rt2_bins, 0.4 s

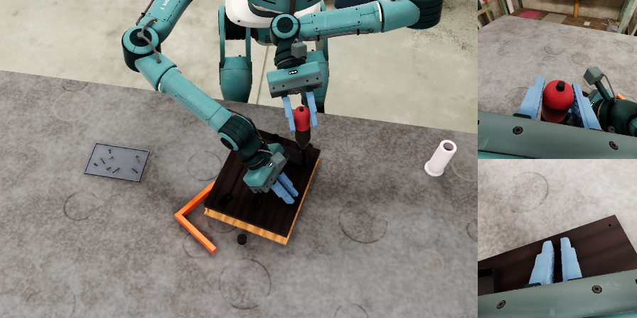R 627 -62 827, 41 57 -72, 81 -58 0, 11. L 558 -42 1013, 91 9 -41, 0 -98 -21, 35. Base. Camera 1154 -239 1830, -54 6 -84, 10 100 0

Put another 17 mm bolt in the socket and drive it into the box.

0 128 128 127 128 128 128 229 127 131 129 127 130 128 232 128 128 128
